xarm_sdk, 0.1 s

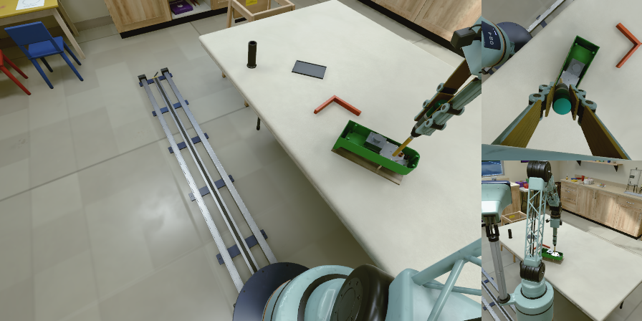R 466 -240 245, 0 0 -100, 96 -28 0, 32. Base. Head 2 57. Camera 51 213 664, 55 2 -84, 4 -100 0
arm.set_servo_cartesian([465.9, -240.1, 245.2, 179.8, -0.2, 73.9])
arm.set_gripper_position(156)
base.move(0.0, 0.0, 0.0)
head.move(2.5, 56.6)

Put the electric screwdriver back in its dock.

arm.set_servo_cartesian([472.7, -234.8, 264.2, 179.8, -0.2, 73.9])
arm.set_gripper_position(0)
